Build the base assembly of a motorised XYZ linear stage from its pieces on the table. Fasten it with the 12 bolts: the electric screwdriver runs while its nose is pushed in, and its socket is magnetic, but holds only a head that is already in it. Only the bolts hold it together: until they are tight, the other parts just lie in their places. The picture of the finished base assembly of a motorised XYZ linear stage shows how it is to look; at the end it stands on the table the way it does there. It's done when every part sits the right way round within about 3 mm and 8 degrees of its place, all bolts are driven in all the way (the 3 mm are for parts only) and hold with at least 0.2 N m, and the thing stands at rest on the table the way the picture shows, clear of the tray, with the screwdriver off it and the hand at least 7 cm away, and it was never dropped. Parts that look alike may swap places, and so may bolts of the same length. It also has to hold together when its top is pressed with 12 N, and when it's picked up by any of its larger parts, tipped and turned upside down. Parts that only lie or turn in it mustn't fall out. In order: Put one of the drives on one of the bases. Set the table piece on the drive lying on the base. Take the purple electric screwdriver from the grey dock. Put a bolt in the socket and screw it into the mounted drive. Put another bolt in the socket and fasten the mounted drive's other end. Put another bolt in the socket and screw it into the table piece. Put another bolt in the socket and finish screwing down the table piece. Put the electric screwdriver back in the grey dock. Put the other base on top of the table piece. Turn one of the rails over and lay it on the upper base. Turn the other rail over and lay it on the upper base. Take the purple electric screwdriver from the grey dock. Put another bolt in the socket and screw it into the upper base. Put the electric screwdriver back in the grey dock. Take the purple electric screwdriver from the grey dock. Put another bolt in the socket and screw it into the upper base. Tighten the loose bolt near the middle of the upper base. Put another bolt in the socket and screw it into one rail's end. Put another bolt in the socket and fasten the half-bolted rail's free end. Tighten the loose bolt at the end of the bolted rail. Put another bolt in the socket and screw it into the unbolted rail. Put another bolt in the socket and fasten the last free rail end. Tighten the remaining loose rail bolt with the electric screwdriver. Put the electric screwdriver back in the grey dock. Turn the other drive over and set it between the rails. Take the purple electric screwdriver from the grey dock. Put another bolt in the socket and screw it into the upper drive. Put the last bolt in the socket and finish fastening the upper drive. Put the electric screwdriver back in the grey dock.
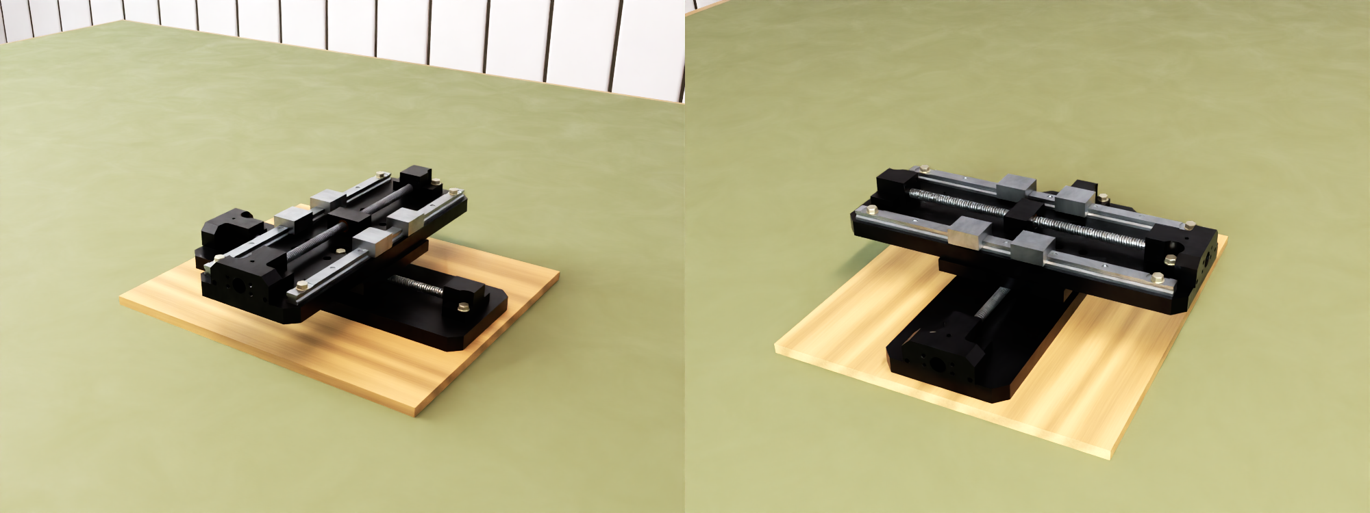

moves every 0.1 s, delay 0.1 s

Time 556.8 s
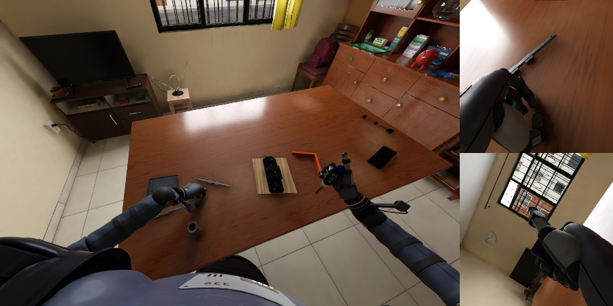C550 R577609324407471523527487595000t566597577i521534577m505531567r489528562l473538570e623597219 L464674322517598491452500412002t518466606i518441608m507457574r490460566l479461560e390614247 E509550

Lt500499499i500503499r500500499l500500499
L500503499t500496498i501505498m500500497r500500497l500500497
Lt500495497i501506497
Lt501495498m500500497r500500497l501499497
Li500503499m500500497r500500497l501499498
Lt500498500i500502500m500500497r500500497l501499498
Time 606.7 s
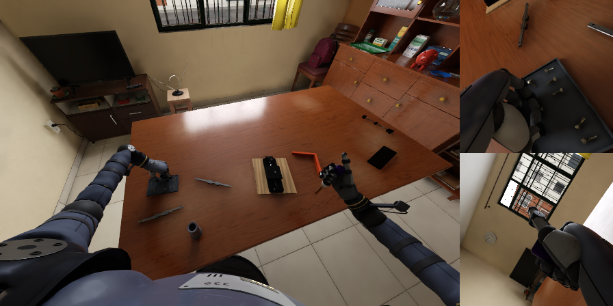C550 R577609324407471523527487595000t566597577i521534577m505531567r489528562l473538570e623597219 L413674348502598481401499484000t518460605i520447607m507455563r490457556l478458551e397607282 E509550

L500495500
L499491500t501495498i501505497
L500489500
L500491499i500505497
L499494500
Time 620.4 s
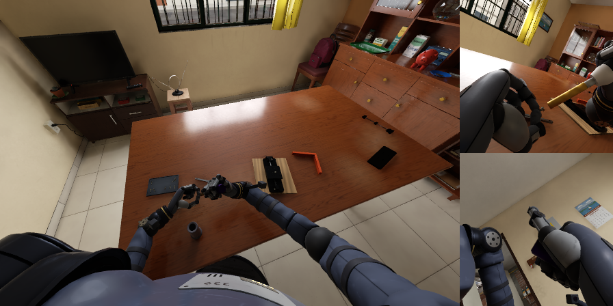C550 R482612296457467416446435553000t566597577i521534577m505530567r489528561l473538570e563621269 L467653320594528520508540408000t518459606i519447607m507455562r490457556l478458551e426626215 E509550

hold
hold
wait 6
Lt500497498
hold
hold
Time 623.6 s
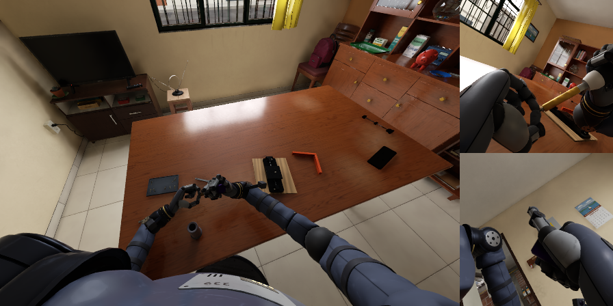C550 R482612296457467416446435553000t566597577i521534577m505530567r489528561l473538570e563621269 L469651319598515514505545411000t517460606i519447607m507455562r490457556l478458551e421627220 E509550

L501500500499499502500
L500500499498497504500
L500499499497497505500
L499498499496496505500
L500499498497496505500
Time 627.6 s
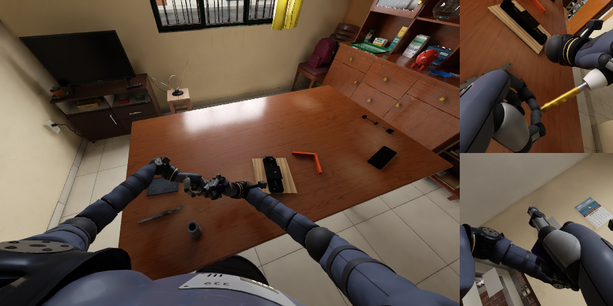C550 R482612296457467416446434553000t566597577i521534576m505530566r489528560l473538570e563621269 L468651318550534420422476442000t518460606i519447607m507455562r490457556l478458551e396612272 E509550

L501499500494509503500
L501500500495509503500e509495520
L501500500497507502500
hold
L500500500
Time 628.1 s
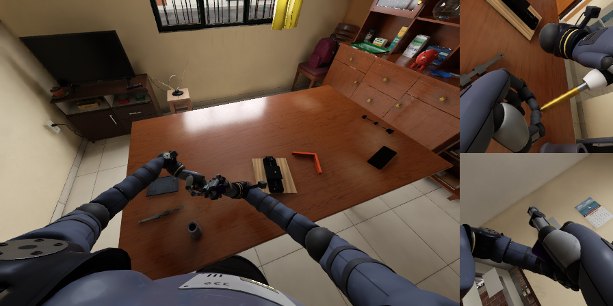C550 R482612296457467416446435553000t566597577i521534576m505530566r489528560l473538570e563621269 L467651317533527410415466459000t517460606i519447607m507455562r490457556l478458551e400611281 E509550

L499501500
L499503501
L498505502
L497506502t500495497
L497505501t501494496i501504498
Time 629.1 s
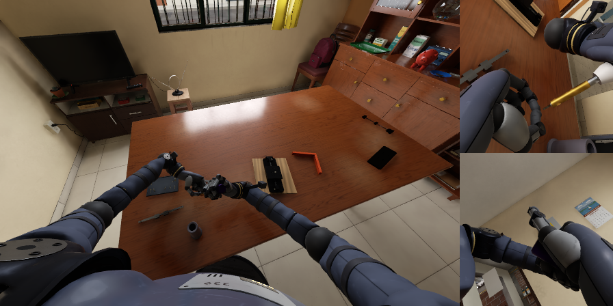C550 R482612296457467416446435553000t565597577i521534576m505530566r489528560l473538570e563621269 L466654318533527410415466459000t518459606i520449607m507455562r490457556l478458551e402611283 E509550

L501498499
hold
hold
hold
hold
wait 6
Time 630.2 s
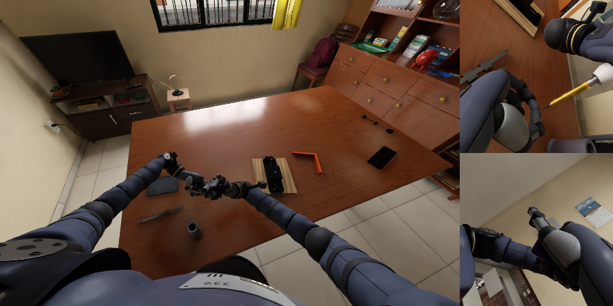C550 R482612296457467416446435553000t565597577i521534576m505530566r489528560l473538570e563621269 L466654318533527410415466459000t518459606i519449607m507455562r490457556l478458551e402611282 E509550

hold
hold
hold
hold
hold
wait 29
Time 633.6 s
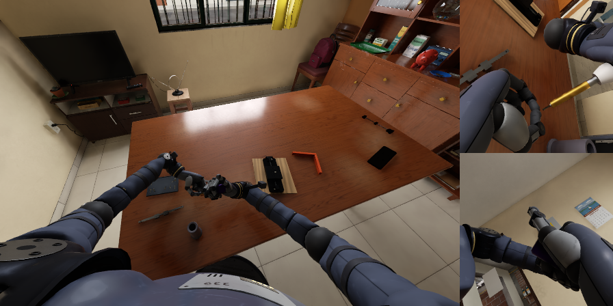C550 R482612296457467416446435553000t565597577i521534576m505530566r489528560l473538570e563621269 L466654318533527410415466459000t518459606i519449607m507455562r490457556l478458551e402611282 E509550

hold
hold
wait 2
R505494500500501499500 L501498504501499500500
R518482500499502498500 L503494514502496499500
R530478506498505496500 L511490522504493499500t501496498i501503499
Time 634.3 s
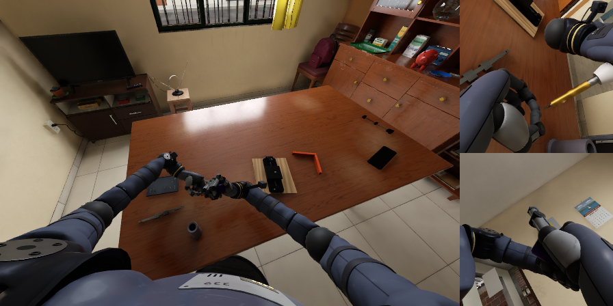C550 R483612296456467416446435553000t565597577i521534576m505530566r489528560l473538570e565621269 L466654319533528410415467458000t518459606i519449607m507455562r490457556l478458551e402611283 E509550

R536488519496509494500 L525488523506492499500t501495497i501504498
R538499531494512492500 L537488521507491498500m500500501r500500501
R537504536493513491500 L541489520508489498500t500498498i500501499m500501504r500501503l501501502
R535504537493513492500 L541491520508489499500t500503500i499495501m500502508r500501504l501502506
R534505536493513492500 L541493520507489499500t500505500i499493501m500500506r500502508
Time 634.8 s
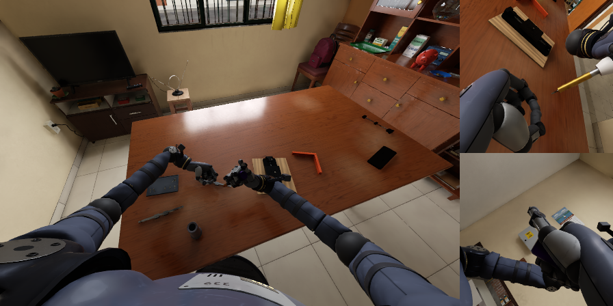C550 R500607308439467428449447568000t565597577i521534576m505530566r489528560l473538570e584618265 L480649331548536420422474443000t518459606i520449607m507456564r490458557l478459551e406612285 E509550

R535505537493513492500 L543495521508489499500t500506501i499493501m500500506r500501504
R536505537492513492500 L543499521508489499500m499500505l500500502
R536504537491513493500 L542501520508489500500i499497500r500500502l500500502
R535504537491513494500 L541503520508488500500m500500502
R534503537491513494500 L541504521508488500500t500501500l500500502e522504506
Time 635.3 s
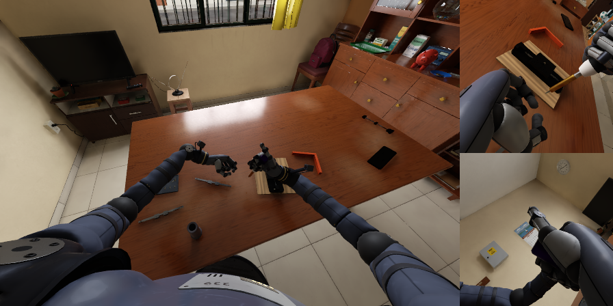C550 R518610329420468450461465585000t565597577i521534576m505530566r489528560l473538570e595613264 L503647343562545436435484426002t518465607i518441608m506457574r490459563l479460558e417616288 E509550

R533503536491513494500 L540509521507489501500r500500502
R532505535490513494500 L539514521507489502500
R530506534491512495500m500502494 L538518520508490502500
R524507527493510496500 L537519518507490501500
R513512514496505498500 L532519515506491501500
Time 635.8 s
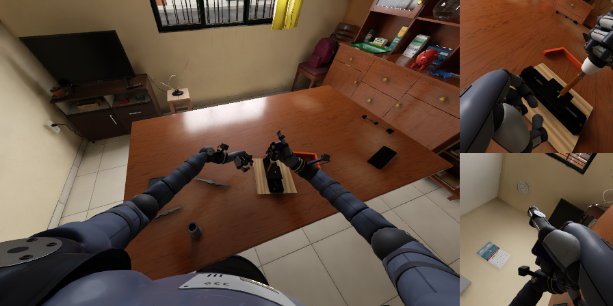C550 R535613350408470476480484597000t565597577i521534576m505530566r489528560l473538570e600608266 L525653356572553456451494413003t518466607i518439608m507457574r490459566l479460560e432618291 E509550

R504513503 L524518510505493502500
L512515505
R498501499500500499500 L503511501
L500506500
hold
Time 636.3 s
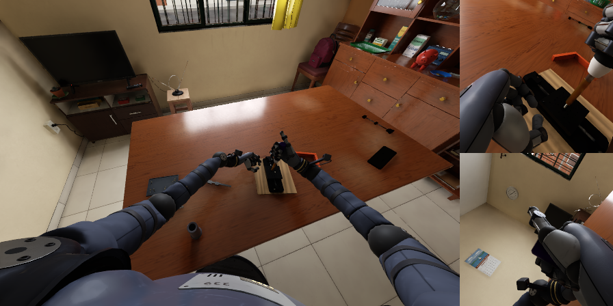C550 R539617354406471481484488598000t565597577i521534576m505530566r489528560l473538570e599608267 L535661361575557466459499409003t518466607i518439608m507457574r490459566l479460560e444618292 E509550

hold
L499500500
hold
hold
hold
hold
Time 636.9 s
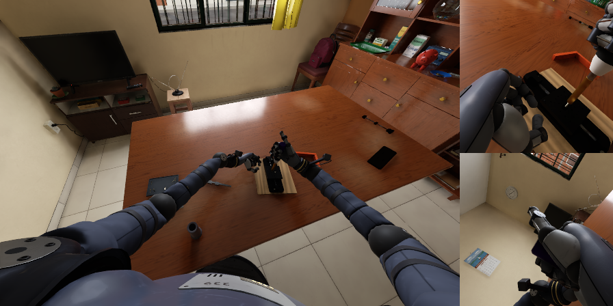C550 R539617354406471481484488598000t565597577i521534576m505530566r489528560l473538570e599608267 L535662361575557466459500409003t518466607i518439608m507457574r490459566l479460560e444618292 E509550

hold
hold
hold
hold
hold
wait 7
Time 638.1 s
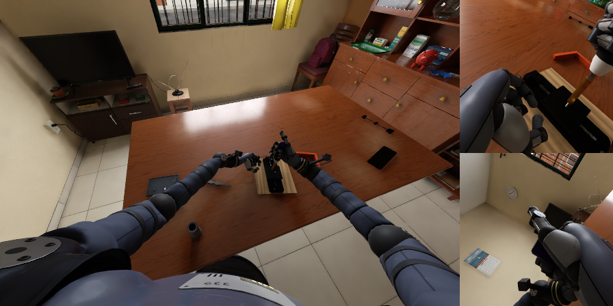C550 R539617354406471481484488598000t565597577i521534576m505530566r489528560l473538570e599608267 L535662361575557466459499409003t518466607i518439608m507457574r490459566l479460560e444618292 E509550

hold
hold
hold
hold
hold
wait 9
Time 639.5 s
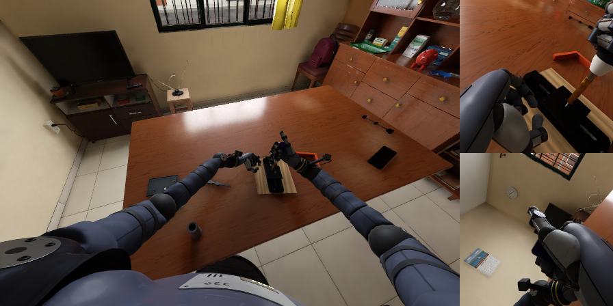C550 R539617354406471481484488598000t565597577i521534576m505530566r489528560l473538570e599608267 L535662361575557466459499409003t518466607i518439608m507457574r490459566l479460560e444618292 E509550

hold
hold
hold
hold
hold
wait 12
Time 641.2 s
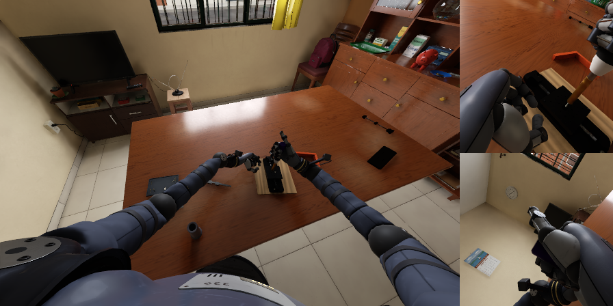C550 R539617354406471481484488598000t565597577i521534576m505530566r489528560l473538570e599608267 L535662361575557466459499409003t518466607i518439608m507457574r490459566l479460560e444618292 E509550

hold
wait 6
R500500500
R499502500
R498504500
R499504500
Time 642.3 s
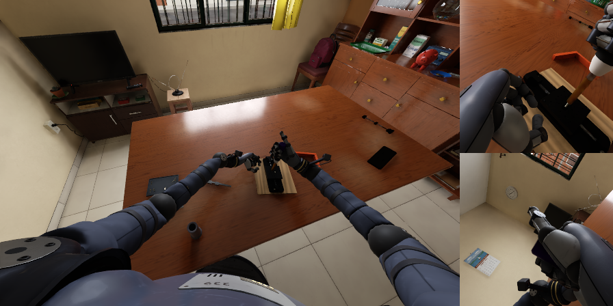C550 R539618354406471481484488598000t565597577i521534576m505530566r489528560l473538570e599608267 L535662361575557466459499409003t518466607i518439608m507457574r490459566l479460560e444618292 E509550

hold
R501501500
hold
R501501500
R501501500
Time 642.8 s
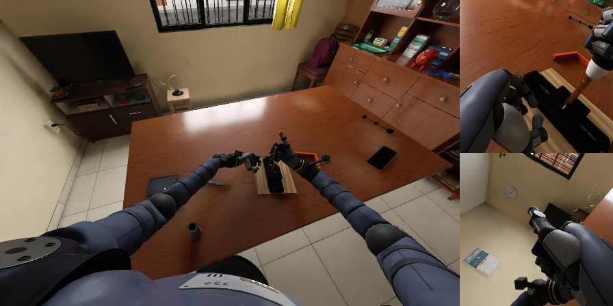C550 R539619354406471481484488598000t565597577i521534576m505530566r489528560l473538570e598608268 L535662361575557466459499409003t518466607i518439608m507457574r490459566l479460560e444618292 E509550

hold
R499500499
R499500499
hold
hold
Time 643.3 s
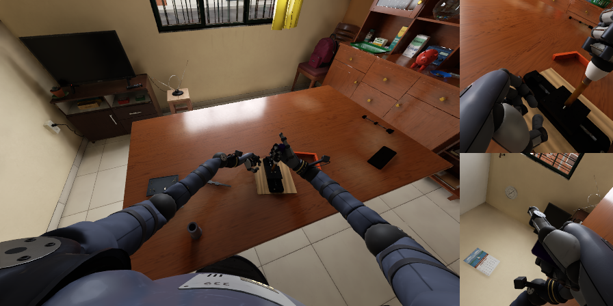C550 R539620354406471481484488598000t565597577i521534576m505530566r489528560l473538570e597608268 L535662361575557466459499409003t518466607i518439608m507457574r490459566l479460560e444618292 E509550

hold
R500499500
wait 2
R499501500
hold
R500501499
Rr500502495
hold
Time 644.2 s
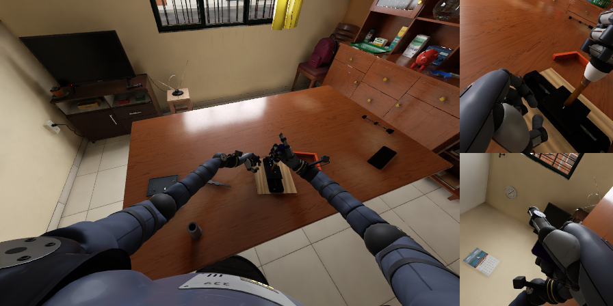C550 R539620354406471481484488598000t565597577i521534576m505530566r489528560l473538570e597608268 L535662361575557466459499409003t518466607i518439608m507457574r490459566l479460560e444618292 E509550

Ri500501494
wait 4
R499500500
R499501500
R500501500
R500501500
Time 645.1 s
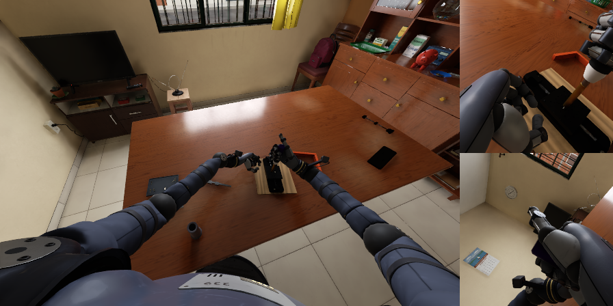C550 R539621354406471481484488598000t565597577i521534576m505530566r489528560l473538570e597609268 L535662361575557466459499409003t518466607i518439608m507457574r490459566l479460560e444618292 E509550

R499502500
R499503500
R499504499l500500497
R499505499
R499506500
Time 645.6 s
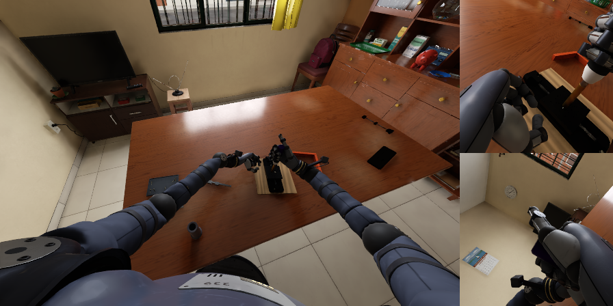C550 R539622354406472481484488598000t565597577i521534576m505530566r489528560l473538570e596609269 L535662361575557466459500409003t518466607i518439608m507457574r490459566l479460560e444618292 E509550

R499506500
hold
R500505500
hold
hold
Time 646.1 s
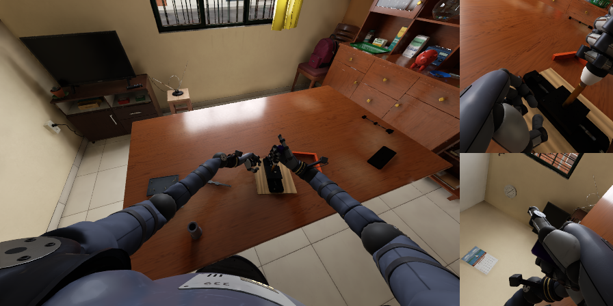C550 R538622354406472481484488598000t565597577i521534576m505530566r489527560l473537570e596609269 L535662361575557466459500409003t518466607i518439608m507457574r490459566l479460560e444618292 E509550

hold
hold
hold
hold
hold
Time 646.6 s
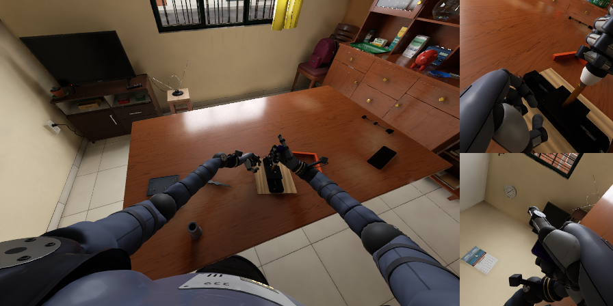C550 R538623354406472481484488598000t565597577i521534576m505530566r489527560l473537570e596609269 L535662361575557466459500409003t518466607i518439608m507457574r490459566l479460560e444618292 E509550

hold
hold
R501505499
hold
R500505500
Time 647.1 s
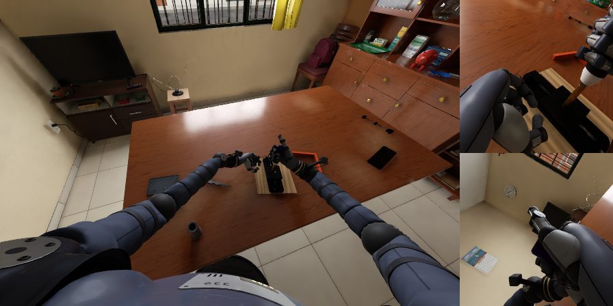C550 R538623354406472481484488598000t565597577i521534576m505530566r489528560l473537570e596609269 L535662361575557466459500409003t518466607i518439608m507457574r490459566l479460560e444618292 E509550

hold
hold
hold
hold
hold
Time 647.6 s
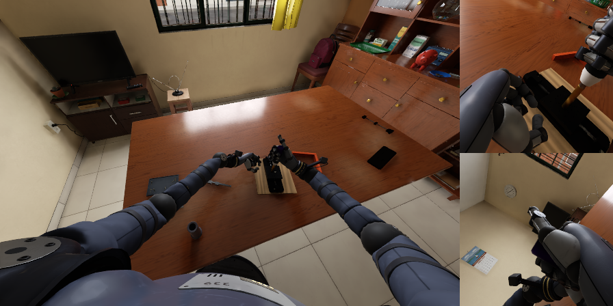C550 R538623354406473481484488598000t565597577i521534576m505530566r489527560l473537570e596609269 L535662361575557466459500409003t518466607i518439608m507457574r490459566l479460560e444618292 E509550

hold
hold
hold
hold
hold
